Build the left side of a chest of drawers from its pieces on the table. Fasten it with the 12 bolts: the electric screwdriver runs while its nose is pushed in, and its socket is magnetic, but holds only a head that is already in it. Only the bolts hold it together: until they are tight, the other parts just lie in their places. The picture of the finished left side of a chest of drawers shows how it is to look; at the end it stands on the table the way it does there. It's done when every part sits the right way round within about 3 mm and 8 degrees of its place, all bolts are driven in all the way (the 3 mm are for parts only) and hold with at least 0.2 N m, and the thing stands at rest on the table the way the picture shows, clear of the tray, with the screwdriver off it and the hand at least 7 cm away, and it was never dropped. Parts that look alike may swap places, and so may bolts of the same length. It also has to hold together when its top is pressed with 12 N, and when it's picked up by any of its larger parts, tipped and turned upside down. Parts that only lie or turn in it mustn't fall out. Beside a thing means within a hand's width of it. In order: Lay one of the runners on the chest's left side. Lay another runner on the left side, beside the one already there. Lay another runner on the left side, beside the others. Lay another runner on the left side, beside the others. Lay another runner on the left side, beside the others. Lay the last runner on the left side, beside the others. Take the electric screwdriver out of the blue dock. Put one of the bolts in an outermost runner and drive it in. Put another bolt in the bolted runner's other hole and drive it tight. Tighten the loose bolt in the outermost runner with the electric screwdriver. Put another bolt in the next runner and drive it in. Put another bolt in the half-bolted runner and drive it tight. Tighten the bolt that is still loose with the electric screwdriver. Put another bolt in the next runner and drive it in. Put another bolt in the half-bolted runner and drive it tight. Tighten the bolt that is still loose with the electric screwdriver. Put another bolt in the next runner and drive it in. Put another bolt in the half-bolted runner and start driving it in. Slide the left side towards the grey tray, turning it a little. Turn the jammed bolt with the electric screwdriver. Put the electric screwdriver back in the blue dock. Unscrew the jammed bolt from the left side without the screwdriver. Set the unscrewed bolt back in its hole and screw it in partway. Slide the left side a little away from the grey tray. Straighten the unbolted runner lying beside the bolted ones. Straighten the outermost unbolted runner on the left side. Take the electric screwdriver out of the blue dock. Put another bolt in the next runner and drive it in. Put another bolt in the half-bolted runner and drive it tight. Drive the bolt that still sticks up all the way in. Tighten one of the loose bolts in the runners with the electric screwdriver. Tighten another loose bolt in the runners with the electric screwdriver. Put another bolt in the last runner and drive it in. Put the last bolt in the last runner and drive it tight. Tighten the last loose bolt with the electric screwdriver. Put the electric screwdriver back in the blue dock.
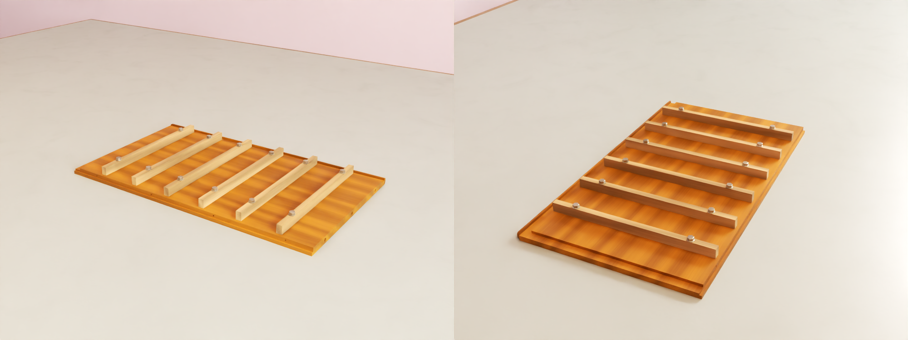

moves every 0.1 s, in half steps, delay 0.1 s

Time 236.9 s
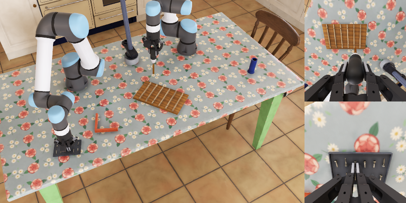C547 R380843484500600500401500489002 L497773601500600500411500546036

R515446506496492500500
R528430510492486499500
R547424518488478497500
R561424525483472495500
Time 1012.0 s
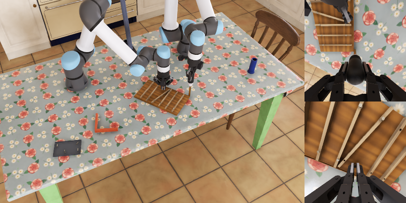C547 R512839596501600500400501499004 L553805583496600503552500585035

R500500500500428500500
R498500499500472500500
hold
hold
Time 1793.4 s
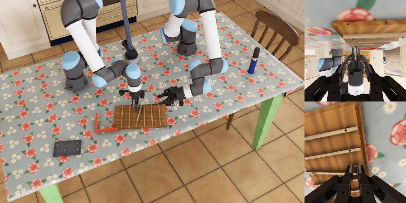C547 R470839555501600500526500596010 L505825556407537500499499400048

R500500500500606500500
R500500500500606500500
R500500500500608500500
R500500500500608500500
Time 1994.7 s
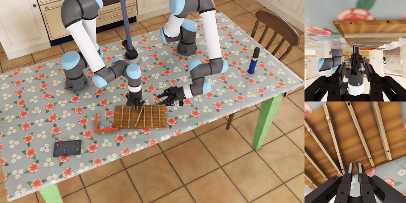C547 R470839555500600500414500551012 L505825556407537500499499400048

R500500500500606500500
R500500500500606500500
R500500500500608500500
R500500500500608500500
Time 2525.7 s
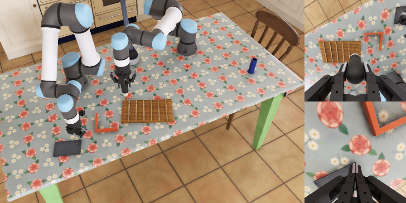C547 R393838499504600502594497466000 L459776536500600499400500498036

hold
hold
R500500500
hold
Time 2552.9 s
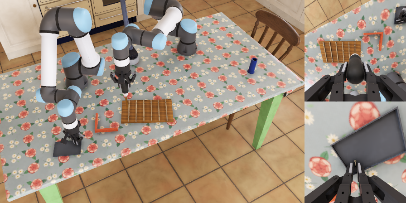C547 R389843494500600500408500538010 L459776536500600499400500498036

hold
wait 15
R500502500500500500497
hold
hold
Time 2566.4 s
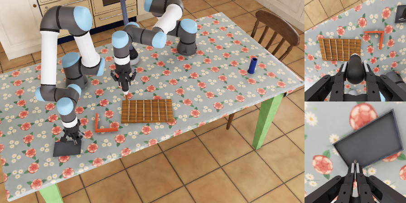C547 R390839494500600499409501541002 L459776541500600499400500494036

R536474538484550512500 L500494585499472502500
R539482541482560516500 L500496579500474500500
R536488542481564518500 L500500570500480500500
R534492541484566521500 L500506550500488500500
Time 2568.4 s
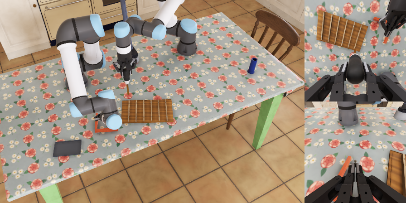C547 R424829534468559575592502538002 L459782566500600497405499469036

R536494533529570499500
R539494535528568497500
R541494536527568494500
R543494536526570490500
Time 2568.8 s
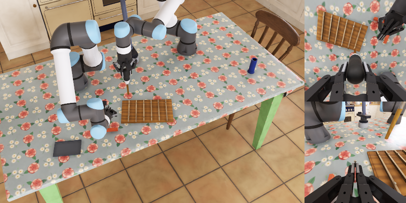C547 R432828542509541591599501490002 L459782566500600497405499469036

R546494535525570487500
R549496537524568486500
R552500540520566485500
R555504544513552486500
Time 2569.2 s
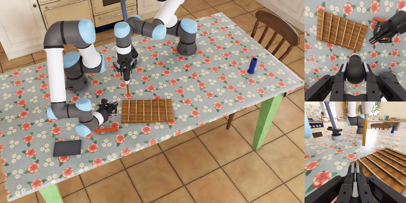C547 R442827551555522581583501444002 L459782566500600497405499469036

R556508546506530492500
R549510541502512496500
R535510529499506497500
R521506516
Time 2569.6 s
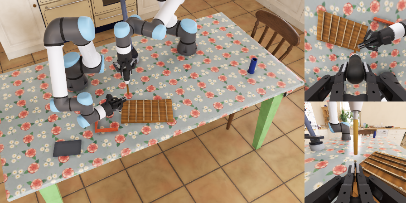C547 R453829561573512567567501426002 L459782566500600497405499469036

hold
hold
hold
hold
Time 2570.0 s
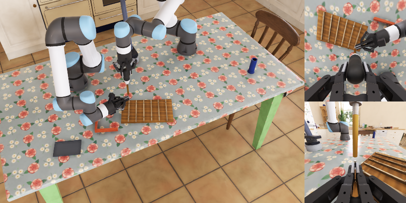C547 R456830563574512566566500425002 L459782566500600497405499469036

hold
hold
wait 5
L498500499
L497502497
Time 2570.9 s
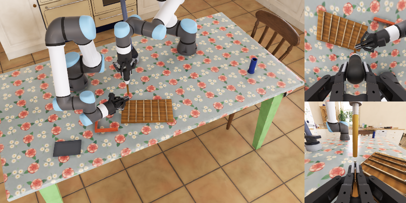C547 R456830563575512566566500425002 L459782566500600497405499469036

L497506497
L499506497
L498506499
L500504500
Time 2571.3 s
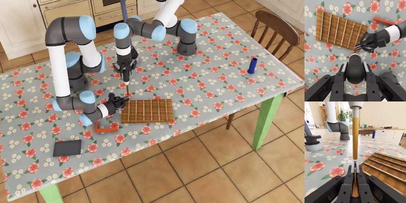C547 R456830563575512566566500425002 L458783565500600497405499469036

L500504500
L500502500
L500502500
hold
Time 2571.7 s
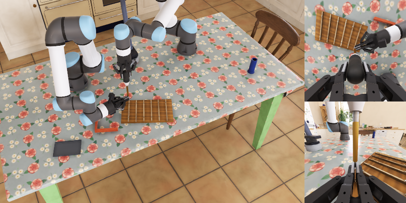C547 R456830563575512566566500425002 L458784565500600497405499469036

hold
hold
hold
hold
hold
L500500500
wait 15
L500500500500494500500
L499500502500482500500
L499500502500472500500
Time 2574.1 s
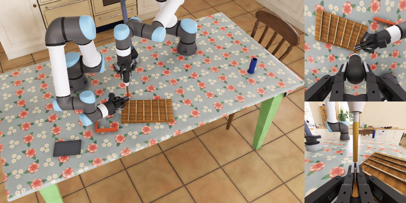C547 R456830563575512565566500425002 L458785565500600497405499467036

L498500499500468500500
L499500497502468501500
L501500498502468501500
L501500498499468502500
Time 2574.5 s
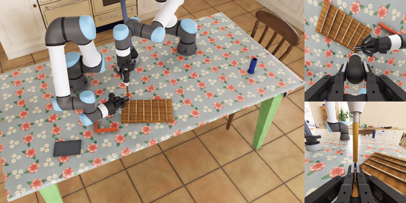C547 R456830563575512566566500425003 L458785565501600498415500447036

L500500500500470500500
L500500500500470500500
L502500501500468500500
L501500503
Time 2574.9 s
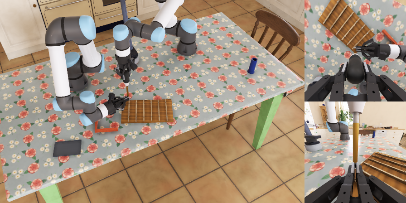C547 R456830563575512566566500425003 L458785565501600498430500428036

L499500502500520500500
L498500499500552500500
L498500499500564500500
L500498500500564500500
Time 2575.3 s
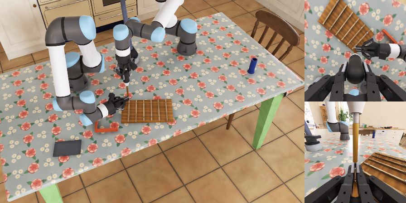C547 R456830563575512566566500425003 L458785565501600498423499436036

L500498500500564500500
L500500500502562501500
L500500500500564500500
L500500500500564500500
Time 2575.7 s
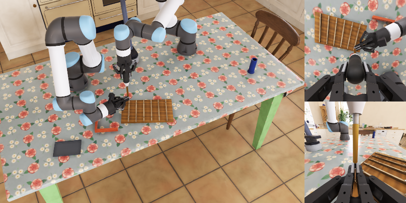C547 R456830563575512565566500425003 L458785565500600497402499480036

R500500500500500500495 L500500500500562500500
L500502500500548500500
L500496500500478500500
hold
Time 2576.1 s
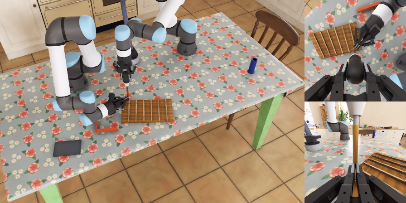C547 R456830563575512565566500425002 L458786565499600498403499524036

hold
hold
hold
R500500500
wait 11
R500500500500500500514
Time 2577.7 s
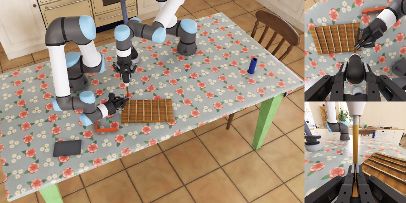C547 R456829563575512566566500425001 L458785565499600498400499507036

R500500500500500500507
hold
hold
hold
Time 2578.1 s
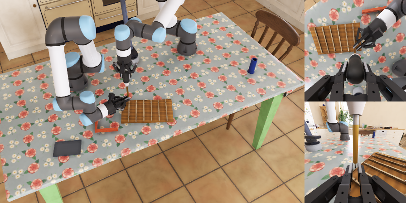C547 R456829563575512566566500425013 L458785565499600497400499507036

hold
R495500496
R486498487
R480500476494506508500
R479504464482516521500
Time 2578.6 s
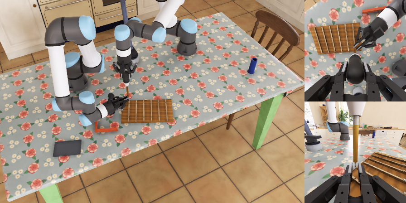C547 R455829562575512566566500425013 L458785565499600498400499507036

R486510463474524534487 L499504502500498500500
R495518463470530544500 L500516504500494500500
R501524468471532546500 L500530504500490500500
R502532477474532545500 L500538504500488500500
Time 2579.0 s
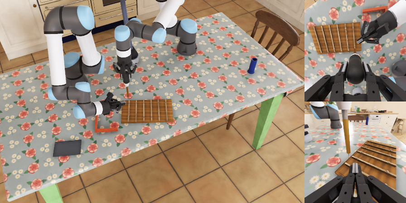C547 R451832554578539549553500415000 L458787565499600498400499505036

R500534485480526535500 L500536504500490500500
R501530492489516521500 L498524504
R501526498493508510500 L499514502
R500520500
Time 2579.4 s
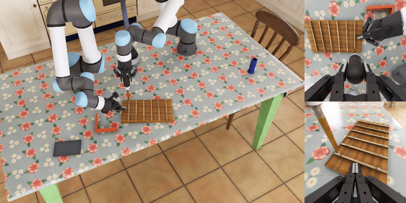C547 R452839550572563530538500407000 L458795566499600498400499498036

R500514500
hold
hold
R500504500499500502500
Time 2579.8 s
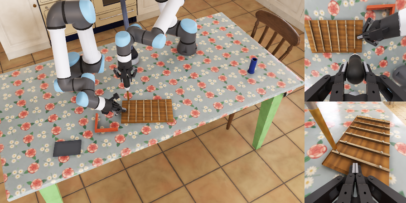C547 R452841550572564528537499407000 L458795566499600498400499498036

hold
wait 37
L501500498
L502502495
L503504493
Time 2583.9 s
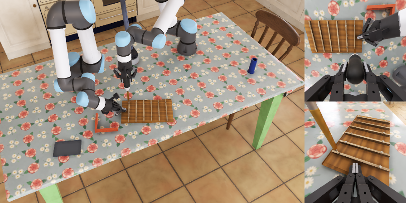C547 R452841550571564527536499407000 L458796566499600498400499499036

L502504496
L500504500
L500504500
L500504500
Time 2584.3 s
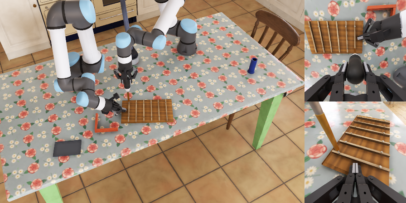C547 R452841550571564527536499407000 L458797565499600498400499498036

L500504500
L500504500
L500506500
L500506500
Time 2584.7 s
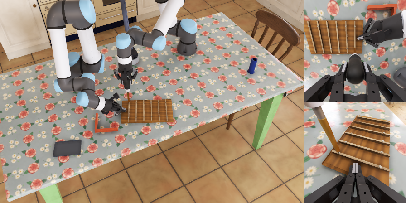C547 R452841550571564527536499407000 L458798565499600498400499498036

L498506499
L498504499
L500502500
L500500500
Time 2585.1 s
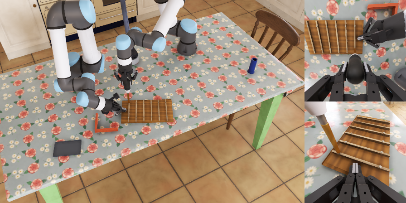C547 R452841550571564527536499407000 L458800565499600498400499499036

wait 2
L501500498
hold
L503502499
L502500501
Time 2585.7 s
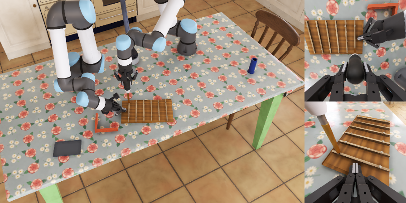C547 R452841550571564527536499407000 L458800565499600498400499499036

L501500503
hold
L497500501
L497500501
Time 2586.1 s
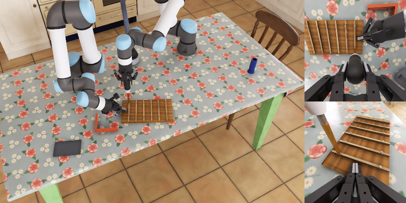C547 R452841550571564527536499407000 L458800565499600497400499498036

L497500501
L498500499
L499500497
hold
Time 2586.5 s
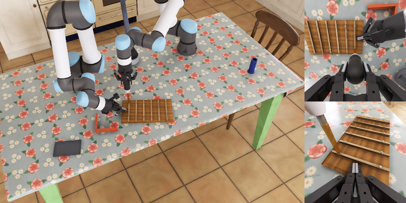C547 R452841550571564527536499407000 L458800565500600498400500499036

L501500498
L503500499
L502500501
hold
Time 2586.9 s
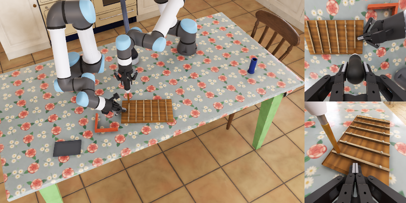C547 R452841550571564527536499407000 L458800565499600498400499498036

hold
hold
hold
hold
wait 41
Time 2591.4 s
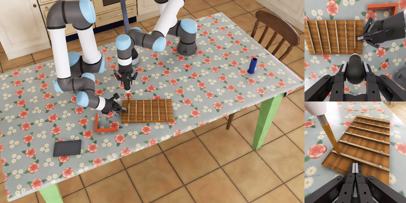C547 R452841550571564527536499407000 L458800565499600498400499498036

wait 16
L500502500
L500506500
L500508500
L500508500
L500508500
L500510500
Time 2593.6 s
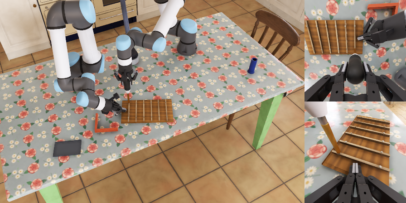C547 R452841550571564527536499407000 L458800565499600498400499498036

hold
L500508500
hold
L500510500
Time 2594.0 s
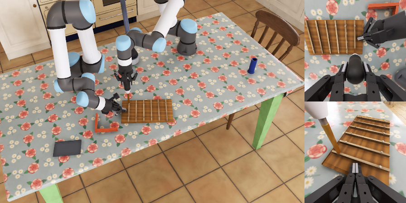C547 R452841550571564527536499407000 L458801565499600498400499498036

hold
hold
L499510502
hold
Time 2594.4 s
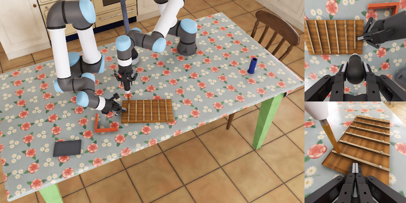C547 R452841550571564527536499407000 L458801565499600498400499498036

hold
hold
L500510500
hold
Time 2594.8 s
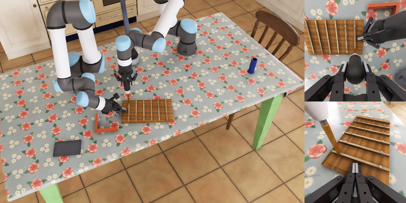C547 R452841550571564527536499407000 L458801565499600498400499498036

hold
hold
L500510500
hold
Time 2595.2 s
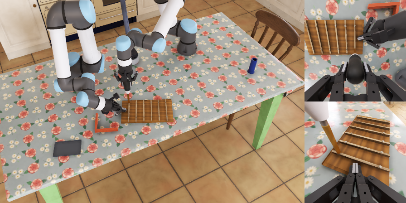C547 R452841550571564527536499407000 L458801565499600498400499498036

hold
hold
L500510500
hold
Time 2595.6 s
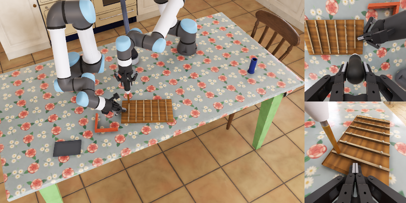C547 R452841550571564527536499407000 L458801565499600498400499498036

hold
L499510502
hold
hold
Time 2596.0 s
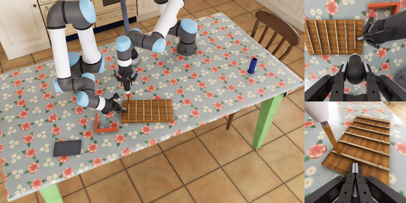C547 R452841550571564527536499407000 L458802565499600498400499498036

L500510500
hold
hold
hold
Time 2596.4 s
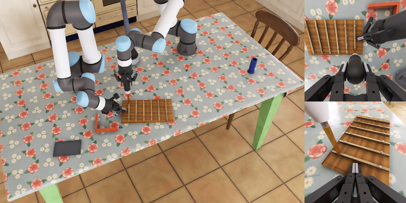C547 R452841550571564527536499407000 L458802565499600498400499498036

L500510500
hold
hold
hold
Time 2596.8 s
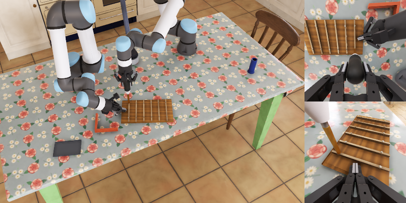C547 R452841550571564527536499407000 L458802565499600498400499498036

L499510502
hold
L500510500
hold
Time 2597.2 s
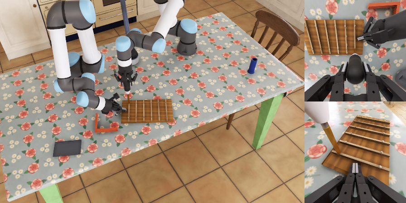C547 R452841550571564527536499407000 L458802565500600498400499498036

hold
hold
L499510502
hold
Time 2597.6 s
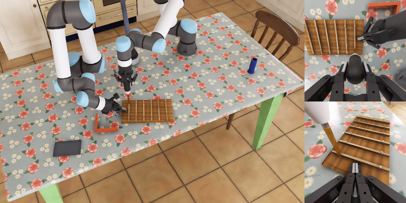C547 R452841550571564527536499407000 L458802565499600498400499498036

hold
L500510500
hold
hold
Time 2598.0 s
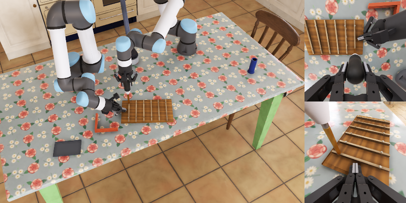C547 R452841550571564527536499407000 L458802565499600498400499498036

hold
L500510500
hold
hold
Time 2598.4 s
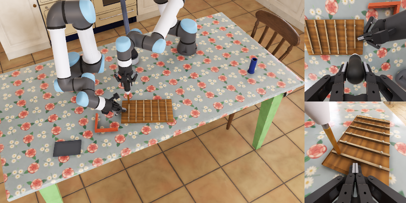C547 R452841550571564527536499407000 L458802565499600498400499498036

L499510502
hold
L500510500
hold
